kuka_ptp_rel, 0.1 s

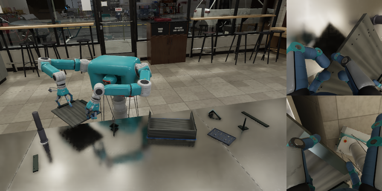R joints 94 69 -81 115 101 -85 -89, 423 -247 128, -2 -4 -100, -90 43 0, 78, tips 0 -44 123, 92 0 112, 0 47 124, -91 0 113. L joints 84 38 -63 85 -96 71 35, 558 39 124, 21 -38 -90, 84 -40 37, 6, tips 0 0 123, 19 0 91, 0 -19 91, -19 0 91. Torso joints 330. Base. Camera 1436 695 793, -85 -27 -45, -29 96 -3

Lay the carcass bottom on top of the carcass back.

R: PTP_REL {A1 0.09, A2 0.10, A3 0.02, A4 0.30, A5 -0.30, A6 -0.04, A7 -0.15}
R: GRIP(79.3)
L: PTP_REL {A1 0.06, A2 -0.02, A3 -0.02, A4 0.10, A5 -0.05, A6 0.03, A7 0.15}
L: GRIP(7.4)
SET_base({forward -9.8, left 2.6, turn_left -2.88})
